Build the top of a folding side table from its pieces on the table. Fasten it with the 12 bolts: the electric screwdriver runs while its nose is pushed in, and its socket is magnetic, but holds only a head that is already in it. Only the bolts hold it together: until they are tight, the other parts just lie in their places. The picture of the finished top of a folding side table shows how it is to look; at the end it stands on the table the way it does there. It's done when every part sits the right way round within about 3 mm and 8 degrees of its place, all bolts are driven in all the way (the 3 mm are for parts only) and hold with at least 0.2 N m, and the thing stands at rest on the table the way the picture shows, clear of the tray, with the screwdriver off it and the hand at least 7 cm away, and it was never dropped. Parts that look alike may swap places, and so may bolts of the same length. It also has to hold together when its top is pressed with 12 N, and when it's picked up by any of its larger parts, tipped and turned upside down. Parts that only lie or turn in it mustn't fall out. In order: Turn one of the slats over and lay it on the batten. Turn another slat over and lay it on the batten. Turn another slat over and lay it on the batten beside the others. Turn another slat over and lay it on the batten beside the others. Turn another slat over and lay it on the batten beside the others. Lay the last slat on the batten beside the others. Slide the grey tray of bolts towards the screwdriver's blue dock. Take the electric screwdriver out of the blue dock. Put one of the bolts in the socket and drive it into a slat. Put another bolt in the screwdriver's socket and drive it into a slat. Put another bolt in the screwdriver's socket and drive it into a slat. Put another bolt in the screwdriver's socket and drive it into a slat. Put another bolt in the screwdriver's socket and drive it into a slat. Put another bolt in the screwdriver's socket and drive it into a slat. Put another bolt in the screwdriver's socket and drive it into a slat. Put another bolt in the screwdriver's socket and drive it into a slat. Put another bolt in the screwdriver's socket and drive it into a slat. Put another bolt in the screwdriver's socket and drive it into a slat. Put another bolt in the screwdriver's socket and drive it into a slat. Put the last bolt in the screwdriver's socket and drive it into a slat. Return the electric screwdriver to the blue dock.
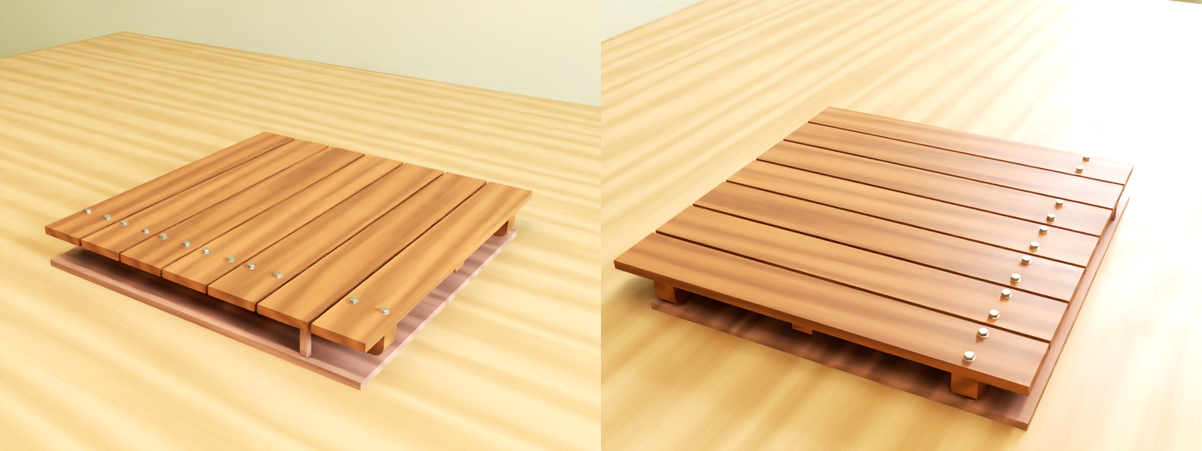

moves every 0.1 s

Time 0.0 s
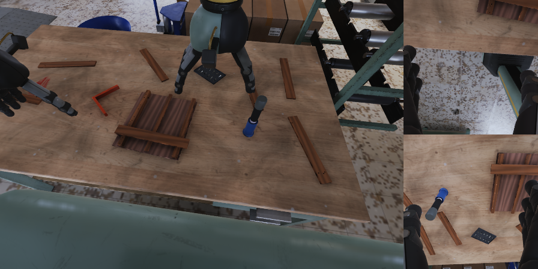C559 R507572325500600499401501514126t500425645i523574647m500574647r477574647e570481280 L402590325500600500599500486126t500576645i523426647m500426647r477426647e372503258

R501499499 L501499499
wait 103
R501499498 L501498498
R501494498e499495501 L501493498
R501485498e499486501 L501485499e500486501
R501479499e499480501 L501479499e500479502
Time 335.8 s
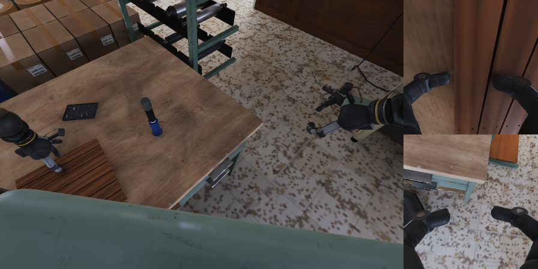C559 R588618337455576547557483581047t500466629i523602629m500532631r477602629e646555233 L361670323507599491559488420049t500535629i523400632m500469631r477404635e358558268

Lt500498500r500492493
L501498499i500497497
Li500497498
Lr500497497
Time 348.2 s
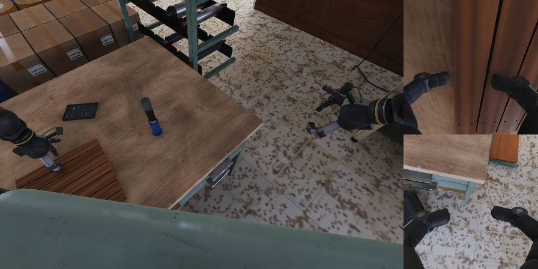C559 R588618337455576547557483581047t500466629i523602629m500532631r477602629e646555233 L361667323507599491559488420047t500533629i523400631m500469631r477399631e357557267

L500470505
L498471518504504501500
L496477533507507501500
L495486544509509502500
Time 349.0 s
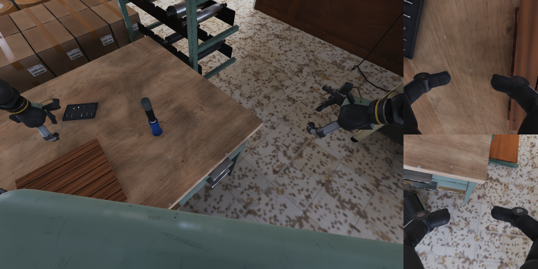C559 R588618337455576547557483581047t500466629i523602629m500532631r477602629e646555233 L357654353503599511541509409047t500533629i523400631m500469631r477399631e360560275

L495495549511510505500
L495495550511510505500
L495495549510509505500
L495496547510509505500
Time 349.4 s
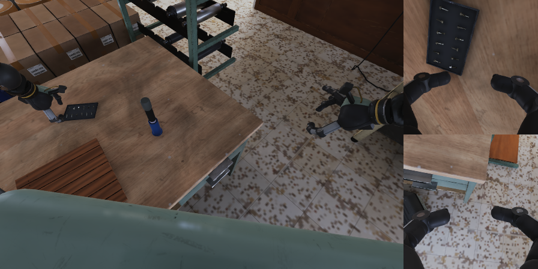C559 R588618337455576547557483580047t500466629i523602629m500532631r477602629e646555233 L355652375499597526527525407047t500533629i523400631m500469631r477399631e364565286

L495496545510508505500
L496496539509507505500e513504522
L497496532507506504500
L497496526506505504500
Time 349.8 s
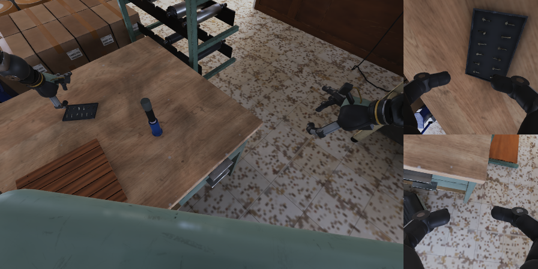C559 R588619337455576547557483580047t500466629i523602629m500532631r477602629e646555232 L353651393497593538514538408047t500533629i523400631m500469631r477399631e370568295

L498498518504503503500
L499498512503502502500
L500498507503502501500
L499498502
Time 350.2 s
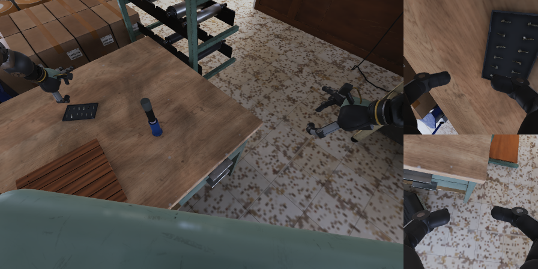C559 R588619337455576547557483580047t500466629i523602629m500532631r477602629e646555232 L352651400496591542509542410047t500533629i523400631m500469631r477399631e373569299

hold
hold
L501499499
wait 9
Lt500499500m500501500r500497498
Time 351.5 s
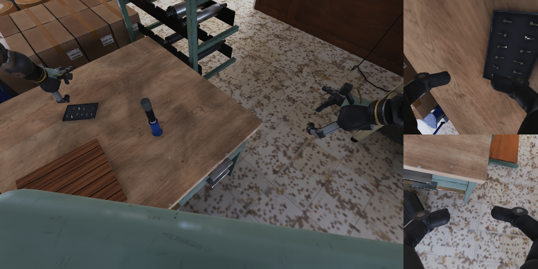C559 R588619337455576547557483581047t500466629i523602629m500532631r477602629e646555232 L352651400496590543509543410047t500533629i523400631m500469631r477399631e373569299

Lt500489505i500508506m500504503r500508506
Lt500470512i500538521m500511517r500539522
Lt500452510i500564525m500514522r500569526
Lt500440499i500577515m500517519r500578518
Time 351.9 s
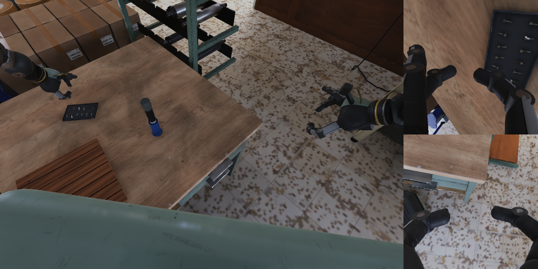C559 R588619337455576547557483581047t500466629i523602629m500532631r477602629e646555232 L352651400496590543509543410011t500505643i523446655m500476651r477443654e373569299

Lt500449489i500553505m500516508r500556507
Lt500466487m500511502
Lt500475484i500510498
Lt500480486m500515499r500509498
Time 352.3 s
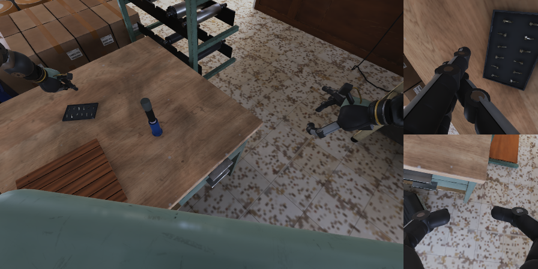C559 R588619337455576547557483581047t500466629i523602629m500532631r477602629e646555232 L352651400496590543509543410000t500477642i523492656m500468658r477485657e373569299

Lt500484489
L500501499t500484489i500499500r500505499
L500505500t500486490i500499500m500519499
L500513502500499500500t500484489i500499500
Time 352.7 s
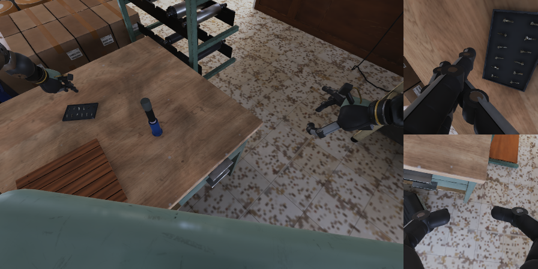C559 R588619337455576547557483580047t500466629i523602629m500532631r477602629e646555232 L352652401496590543509543410000t500476641i523498654m500465658r477490655e373569299

L500523504t500486490i500499500m500519499
L500530504t500487491i500495501m500519499
L500533504i500493502m500521499
L500530502500499501500t500487491i500493502m500520499
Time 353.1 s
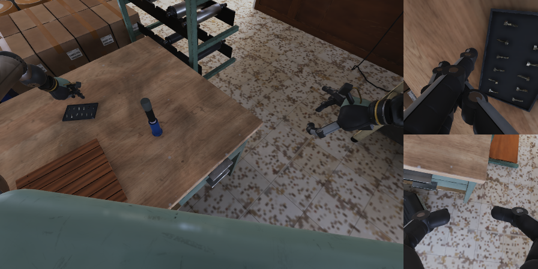C559 R588619337455576547557483581047t500466629i523602629m500532631r477602629e646555232 L351666403496591542510542410000t500475641i523498654m500464658r477491655e380575305

L500524499
L501517499i500495501m500519499
L501511499i500495501m500520499
L501506498m500519499
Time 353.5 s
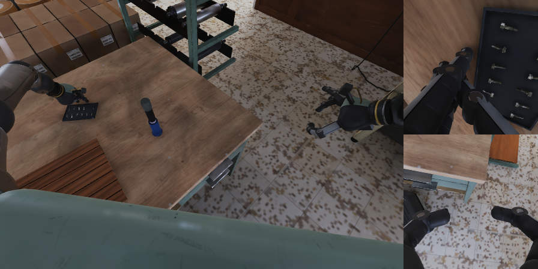C559 R588619337455576547557483581047t500466629i523602629m500532631r477602629e646555232 L351673403495591542510542410000t500476641i523494655m500464658r477491655e385580309

Lm500520499
L500499499500500500500m500519499
Li500496501m500520499
L501498499m500519499
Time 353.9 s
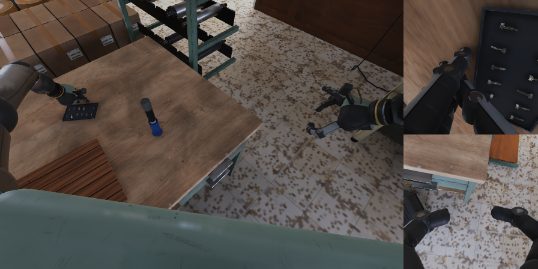C559 R588619337455576547557483580047t500466629i523602629m500532631r477602629e646555232 L351674403495591542510542410000t500476641i523491656m500464658r477491655e386580310

Li500496501m500520499
L501500498i500496501m500519499
L501502498m500520499
L501503498m500519499
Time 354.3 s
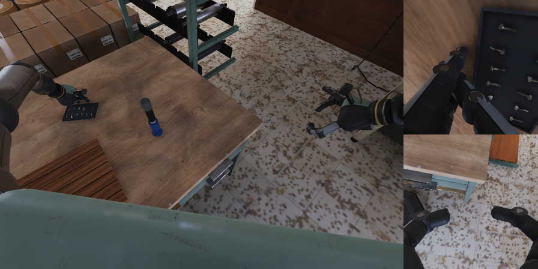C559 R588619337455576547557483581047t500466629i523602629m500532631r477602629e646555232 L351674403495591542510542410000t500476641i523487657m500464658r477491655e387581310

L500504498i500500499m500520499
L500504498i500501500m500519499
L501505498m500520499
Li500504499m500519499
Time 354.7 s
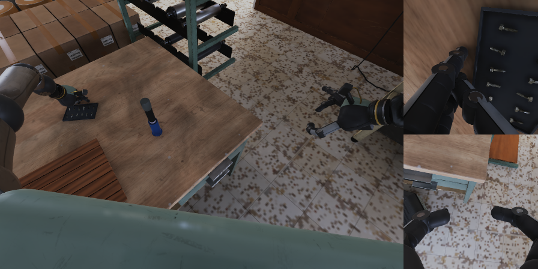C559 R588619337455576547557483580047t500466629i523602629m500532631r477602629e646555233 L351675404494590543510543410000t500476641i523488657m500464658r477491655e388581312

L501504497i500502499m500520499
L501504496m500519499
L501504493499501499500i500504499m500520499r500499500
L501503491i500506498m500519499
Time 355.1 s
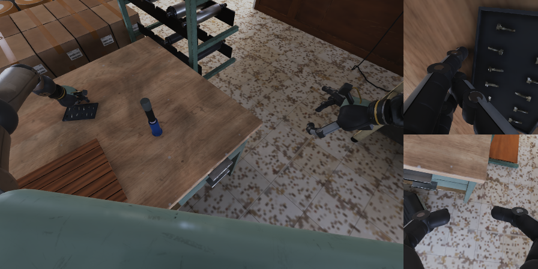C559 R588619337455576547557483581047t500466629i523602629m500532631r477602629e646555233 L351675403495590543510543410000t500476641i523487656m500464658r477488656e386581309

L502502491m500520499
L502502491499502499500i500507498m500519499r500503499
L502502491498504500500i500506499m500520499r500504499
L502502489498506500500m500519499
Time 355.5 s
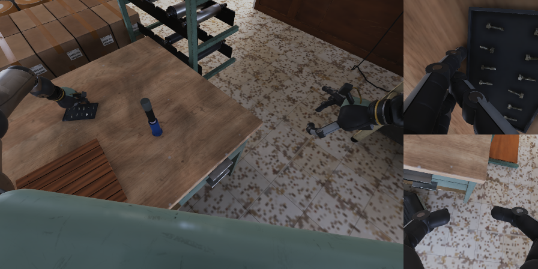C559 R588619337455576547557483581047t500466629i523602629m500532631r477602629e646555233 L352675401496590543507543410000t500476641i523487656m500464658r477487656e382581306

L503503487497508500500m500520499
L504503485497510500500i500510498m500519499
L505502482497511500500i500515497m500520499r500510498
L505503482496510499500i500518496m500519499r500512498
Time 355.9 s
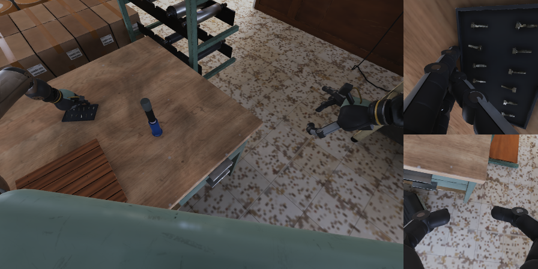C559 R588619337455576547557483581047t500466629i523602629m500532631r477602629e646555232 L353675396502591541494541409000t500476641i523478658m500464658r477482657e379580302

L504503483496509499500i500520496m500520499r500514498
L503503486497507500500i500522495m500519499r500515497
L502504487497505500500i500524495m500520499r500516496
Li500526494m500519499r500517496
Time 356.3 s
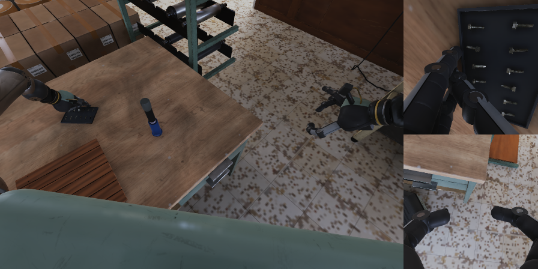C559 R588619337455576547557483581047t500466629i523602629m500532631r477602629e646555232 L354675394505592539487540409000t500476641i523481657m500464658r477485657e378579302

Li500526493m500520499r500516496
L500505491498501500500i500523494m500519499
L500505491i500524493m500520499
Li500525492m500519499r500515496
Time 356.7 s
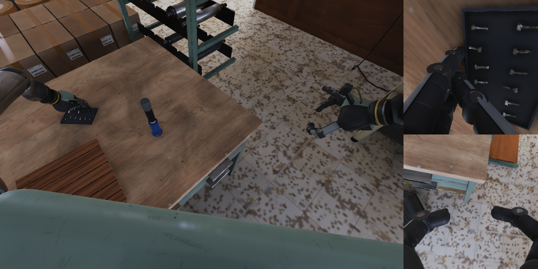C559 R588619337455576547557483581047t500466629i523602629m500532631r477602629e646555232 L354675394506592540487540409000t500476641i523484657m500464658r477487656e378579302

Li500526492m500520499r500516496
Li500526491m500519499
L500504494i500526491m500520499r500516495
L500501497i500526491m500519499r500514496
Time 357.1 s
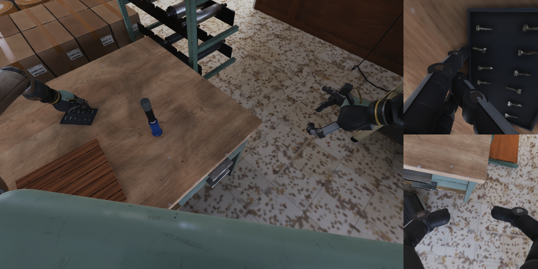C559 R588619337455576547557483581047t500466629i523602629m500532631r477602629e646555232 L354675395506592540486540409000t500476641i523491655m500464658r477491655e378579302

L500495497i500525491m500520499r500513496
L499487496m500519499r500512496
L499475496m500520499r500509497
L500468496i500516492m500519499r500499500
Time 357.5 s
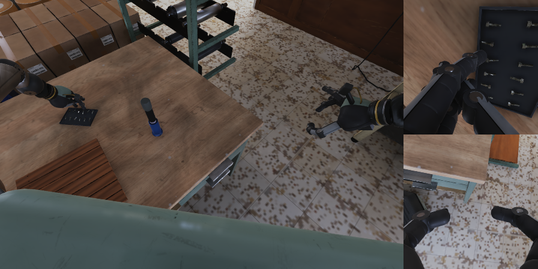C559 R588619337455576547557483581047t500466629i523602629m500532631r477602629e646555232 L354668394506592538486538409000t500476641i523512648m500464658r477504652e377576302

L501468498i500491504m500520499r500490503
L501472499i500486506m500519499r500488504
L501478500i500485506m500520499r500490503
L501482499i500485505m500519499
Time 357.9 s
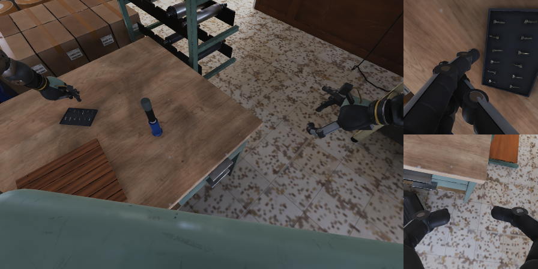C559 R588619337455576547557483580047t500466629i523602629m500532631r477602629e646555232 L354658395506592538486538409000t500476641i523502652m500464658r477493655e374571299

L501487499m500520499
L500491498m500519499
Lm500520499
Lm500519499
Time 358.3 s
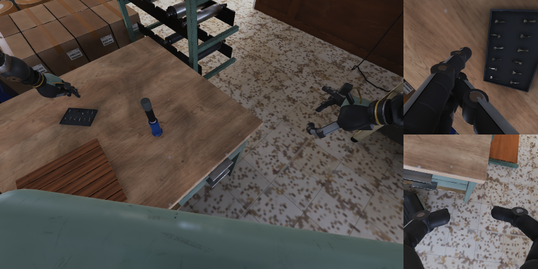C559 R588619337455576547557483581047t500466629i523602629m500532631r477602629e646555232 L354654394506593538486538409000t500476641i523492655m500464658r477491656e373569299

Li500499500m500520499
Lt500485489m500519499
Lm500520499
Lt500487491m500519499
Lm500520499
Lm500519499
Lm500520499
Lm500519499
Lm500520499
Lm500519499
Lm500520499
Lm500519499
Lm500520499
Lm500519499
Lm500520499
Lm500519499
Lm500520499
Lm500519499
Lm500520499
Lm500519499
Lm500520499
Lt500485489m500519499
Lm500520499
Lt500487491m500519499
Lm500520499
Lm500519499
Lm500520499
Lm500519499
Lm500520499
Lm500519499
Lm500520499
Lm500519499
Lm500520499
Lm500519499
Lm500520499
Lm500519499
Lm500520499
Lm500519499
Lm500520499
Lm500519499
Lm500520499
Lm500519499
L500498498500499500500m500520499
L498498497499496500500m500519499
